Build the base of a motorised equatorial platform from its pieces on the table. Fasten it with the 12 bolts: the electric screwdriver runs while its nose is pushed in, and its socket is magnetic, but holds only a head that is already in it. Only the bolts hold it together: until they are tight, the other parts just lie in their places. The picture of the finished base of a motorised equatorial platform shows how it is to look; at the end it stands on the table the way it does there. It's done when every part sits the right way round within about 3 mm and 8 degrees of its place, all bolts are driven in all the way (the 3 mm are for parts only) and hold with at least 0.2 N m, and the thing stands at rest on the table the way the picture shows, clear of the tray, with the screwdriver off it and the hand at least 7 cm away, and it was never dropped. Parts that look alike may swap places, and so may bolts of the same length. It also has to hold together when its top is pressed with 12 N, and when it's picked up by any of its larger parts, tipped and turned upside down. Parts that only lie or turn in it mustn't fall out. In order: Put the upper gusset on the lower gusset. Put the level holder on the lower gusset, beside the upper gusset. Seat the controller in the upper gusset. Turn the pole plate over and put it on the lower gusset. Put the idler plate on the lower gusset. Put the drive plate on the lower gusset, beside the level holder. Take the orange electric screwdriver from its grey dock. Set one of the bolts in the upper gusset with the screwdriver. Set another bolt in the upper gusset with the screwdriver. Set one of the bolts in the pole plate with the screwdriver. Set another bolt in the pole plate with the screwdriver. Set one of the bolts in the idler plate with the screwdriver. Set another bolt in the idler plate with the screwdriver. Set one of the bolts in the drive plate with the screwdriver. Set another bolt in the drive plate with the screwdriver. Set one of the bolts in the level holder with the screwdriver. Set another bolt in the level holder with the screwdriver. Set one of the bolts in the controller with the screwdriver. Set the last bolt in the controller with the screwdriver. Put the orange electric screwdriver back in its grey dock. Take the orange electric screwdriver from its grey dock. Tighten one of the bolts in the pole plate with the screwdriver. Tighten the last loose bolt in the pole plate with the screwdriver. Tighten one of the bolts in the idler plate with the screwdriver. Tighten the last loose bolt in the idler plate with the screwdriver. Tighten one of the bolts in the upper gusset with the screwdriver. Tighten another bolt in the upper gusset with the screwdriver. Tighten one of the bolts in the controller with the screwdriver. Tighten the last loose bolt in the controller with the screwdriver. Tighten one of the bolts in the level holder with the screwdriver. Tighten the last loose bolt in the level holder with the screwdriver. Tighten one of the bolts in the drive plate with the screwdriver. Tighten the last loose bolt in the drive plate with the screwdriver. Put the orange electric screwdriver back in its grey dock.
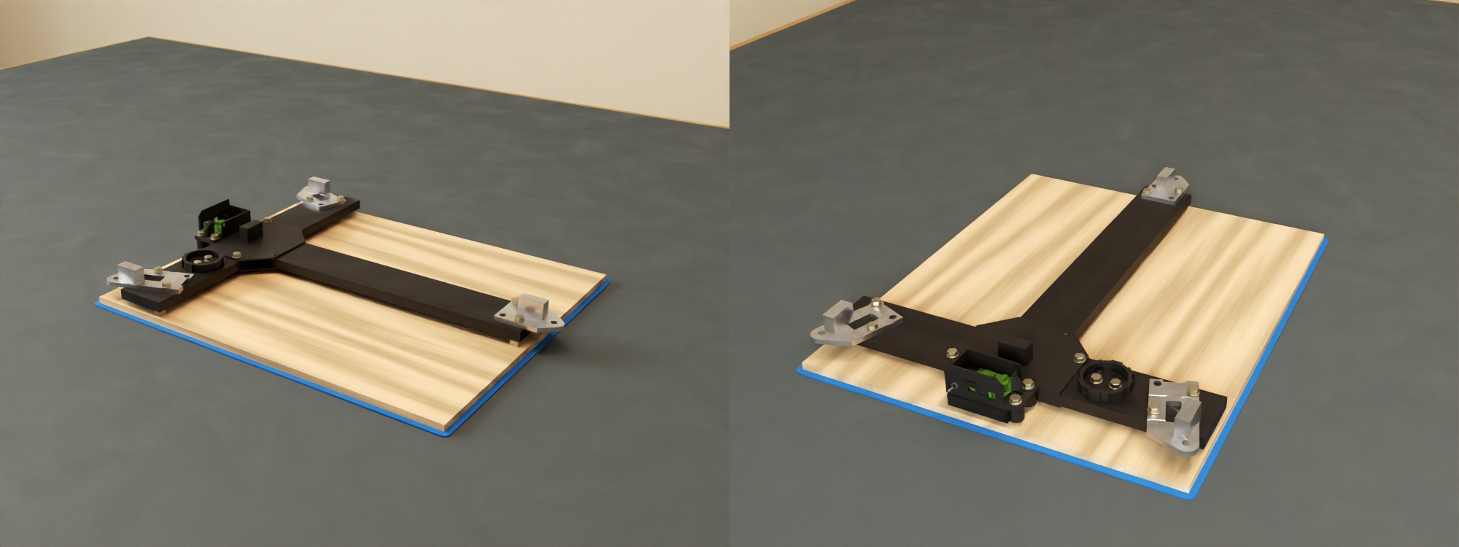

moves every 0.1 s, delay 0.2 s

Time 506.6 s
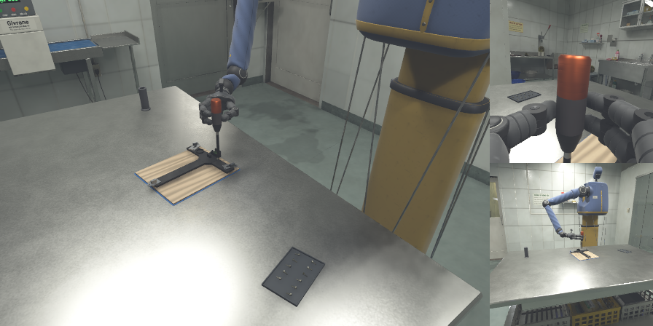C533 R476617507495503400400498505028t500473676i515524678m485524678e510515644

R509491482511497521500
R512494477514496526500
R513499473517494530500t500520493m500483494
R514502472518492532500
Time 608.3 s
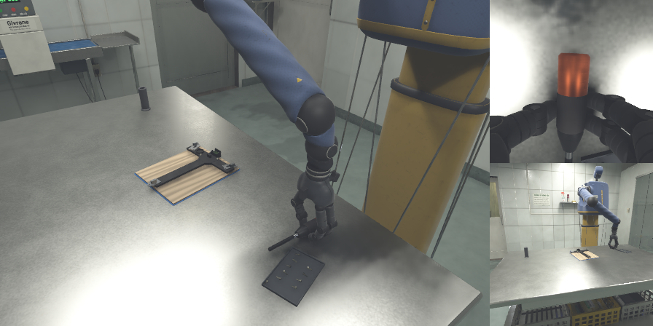C533 R546659417501600501554500416029t500474676i515525678m485525678e480514480

R501491499
R501486498499500499500
R500484497498501497500
R499483495497501495500
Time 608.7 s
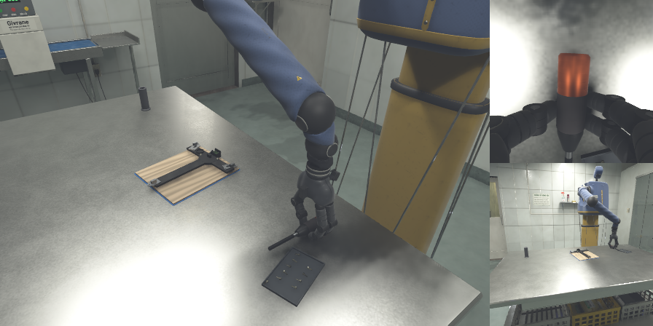C533 R546658417501600501554500416029t500474676i515525678m485525678e480513480

R498485493495502493500e487493522
R499488491494503490500
R499490490493503488500
R499492489492502488500
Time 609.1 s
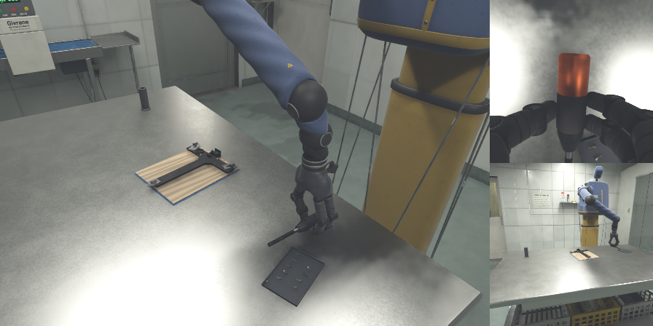C533 R545651414508600496553492415029t500474676i515525678m485525678e476510487

R499493489491503488500
R498493489491503487500
R498493489491503487500
R498494488491503487500e495511531
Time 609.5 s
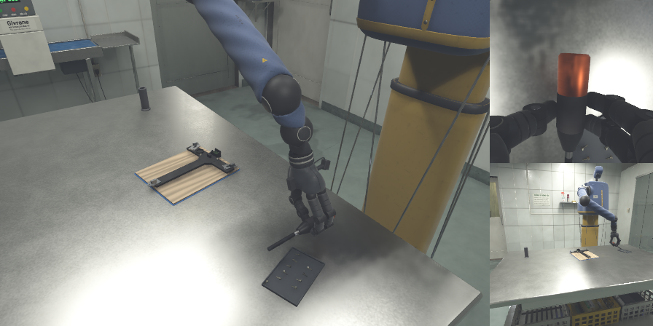C533 R545648409525596484546474415029t500474676i515525678m485525678e471512501

R497494488492503487500
R497494488492503486500
R498493488492503486500
R498493489492503487500
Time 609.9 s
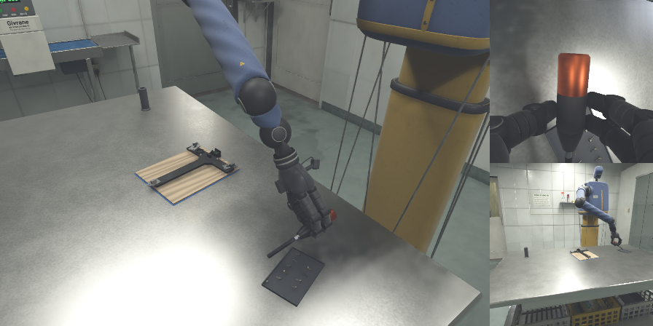C533 R544645403544585471534454418029t500473676i515525678m485525678e469519517

R499494489492503487500
R498495489492502487500
R498495491493502488500e505514512
R499496492494502490500
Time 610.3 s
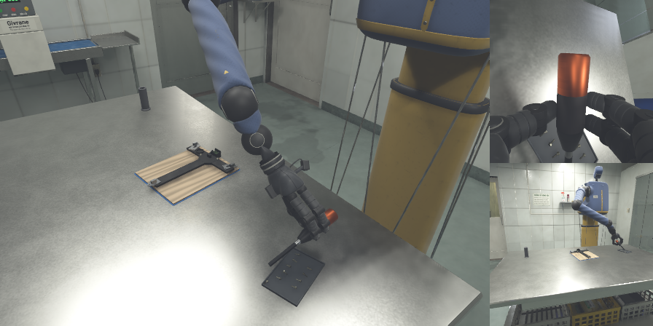C533 R543643398556573461522441422029t500473676i515525678m485525678e470524523

R499497494495502493500
R500498497497501495500
R500497498498501497500
R500498499
